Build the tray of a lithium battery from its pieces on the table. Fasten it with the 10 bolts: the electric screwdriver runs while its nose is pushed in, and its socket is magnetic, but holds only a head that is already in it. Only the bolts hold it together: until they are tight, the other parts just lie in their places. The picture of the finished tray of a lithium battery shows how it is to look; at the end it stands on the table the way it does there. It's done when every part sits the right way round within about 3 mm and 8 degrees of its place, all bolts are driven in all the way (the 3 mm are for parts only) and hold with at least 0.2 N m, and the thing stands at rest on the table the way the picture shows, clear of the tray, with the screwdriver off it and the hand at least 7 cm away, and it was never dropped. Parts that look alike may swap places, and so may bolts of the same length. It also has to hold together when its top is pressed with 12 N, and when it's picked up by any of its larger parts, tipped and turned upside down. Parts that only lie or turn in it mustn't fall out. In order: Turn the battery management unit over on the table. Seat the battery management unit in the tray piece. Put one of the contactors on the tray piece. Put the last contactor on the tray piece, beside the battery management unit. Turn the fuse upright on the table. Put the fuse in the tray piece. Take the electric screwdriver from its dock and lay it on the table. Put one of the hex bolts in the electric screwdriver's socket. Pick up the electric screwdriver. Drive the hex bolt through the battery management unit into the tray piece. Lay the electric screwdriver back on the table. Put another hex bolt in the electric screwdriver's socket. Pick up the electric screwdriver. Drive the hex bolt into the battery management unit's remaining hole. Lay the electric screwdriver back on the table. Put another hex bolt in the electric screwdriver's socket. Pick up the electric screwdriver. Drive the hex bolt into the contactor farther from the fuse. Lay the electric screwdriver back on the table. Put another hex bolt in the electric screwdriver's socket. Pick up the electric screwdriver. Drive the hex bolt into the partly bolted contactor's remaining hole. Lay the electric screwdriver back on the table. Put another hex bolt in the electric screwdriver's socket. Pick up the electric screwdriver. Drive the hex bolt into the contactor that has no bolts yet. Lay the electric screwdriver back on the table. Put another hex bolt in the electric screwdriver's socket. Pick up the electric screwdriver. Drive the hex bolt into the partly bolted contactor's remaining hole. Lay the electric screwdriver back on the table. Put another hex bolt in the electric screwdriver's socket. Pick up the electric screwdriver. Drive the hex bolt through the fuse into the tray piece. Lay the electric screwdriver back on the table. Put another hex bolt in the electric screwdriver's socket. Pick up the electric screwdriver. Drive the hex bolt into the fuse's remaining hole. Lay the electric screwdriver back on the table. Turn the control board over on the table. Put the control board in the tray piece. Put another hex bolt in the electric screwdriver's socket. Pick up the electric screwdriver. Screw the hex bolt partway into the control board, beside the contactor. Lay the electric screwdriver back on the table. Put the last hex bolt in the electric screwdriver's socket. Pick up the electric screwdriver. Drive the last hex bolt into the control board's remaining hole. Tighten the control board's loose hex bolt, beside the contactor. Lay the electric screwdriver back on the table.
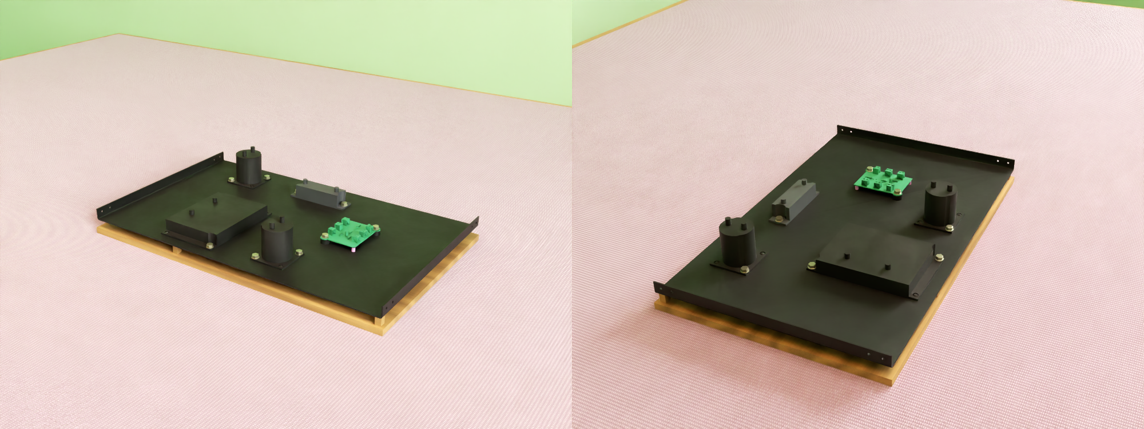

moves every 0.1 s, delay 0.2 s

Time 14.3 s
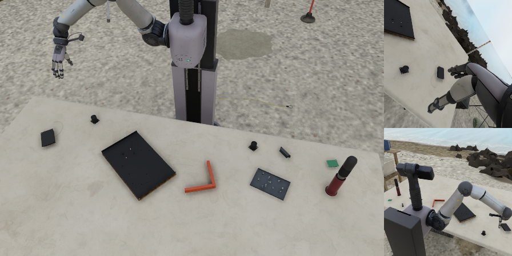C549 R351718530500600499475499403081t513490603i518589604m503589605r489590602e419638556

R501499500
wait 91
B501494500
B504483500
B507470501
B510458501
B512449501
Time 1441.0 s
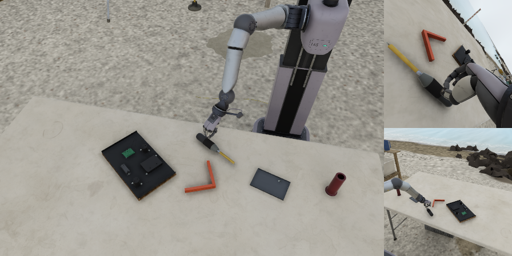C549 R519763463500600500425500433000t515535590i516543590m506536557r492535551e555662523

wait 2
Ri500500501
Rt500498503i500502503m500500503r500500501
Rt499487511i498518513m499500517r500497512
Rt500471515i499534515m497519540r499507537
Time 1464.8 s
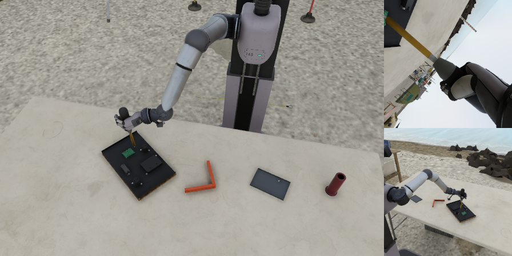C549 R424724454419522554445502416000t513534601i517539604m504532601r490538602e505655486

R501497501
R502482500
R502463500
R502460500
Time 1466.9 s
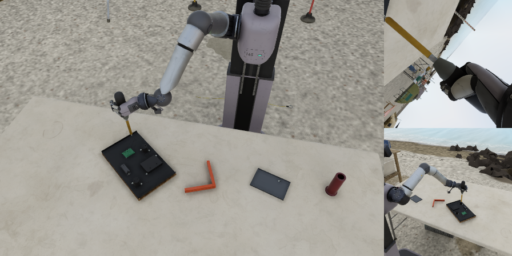C549 R424703454419522554445502416000t513535600i517539604m504532601r490538602e508641492

R504504498
R509511494500499499500e493507499
R514518489500498499500e487511500
R520524483500497500500e482516500
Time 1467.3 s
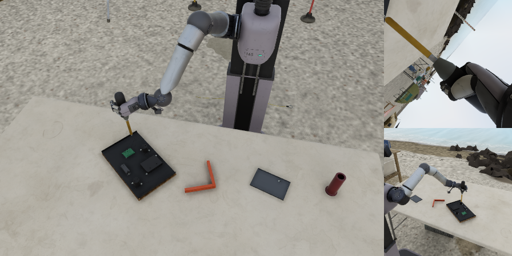C549 R425704453419522554445502416000t513535600i517539604m504532601r490538602e507642491

R524525477499496500500e480521500
R528520472499496500500e479523500
R527511472e476522504
R518503483500497499500e467519514
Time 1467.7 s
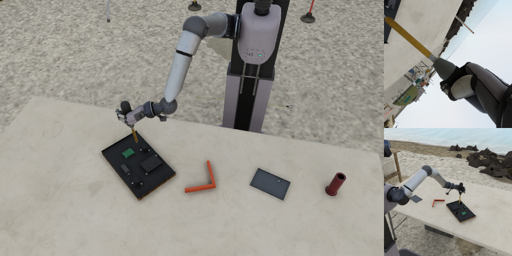C549 R431713447417522551448502414000t513535600i517539604m504532601r490538602e501648491

R503495497e458517525
R490487509500500500500e453515535
R481478516499502500500e454515539
R477473521499504500500e459514541
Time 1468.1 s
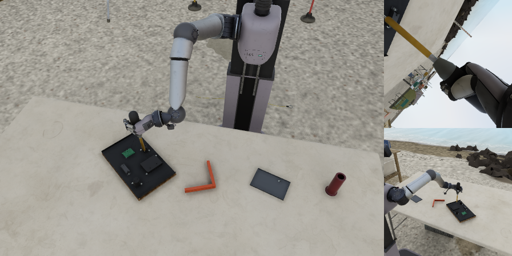C549 R436715441416523549451503413000t513535600i517539604m504532601r490538602e488654498

R476471524499505500500e466514539
R477473525500506500500e473513535
R480480522e479511529
R487490517500501500500
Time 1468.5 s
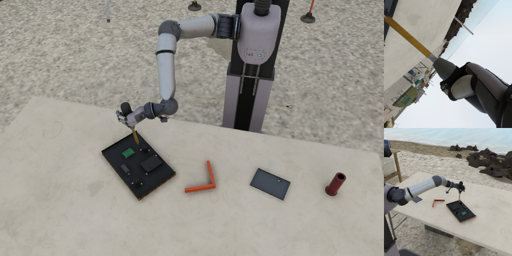C549 R428707448418523552447503415000t513535600i517539604m504532601r490538602e476659511

R494497511
R499499505
hold
hold
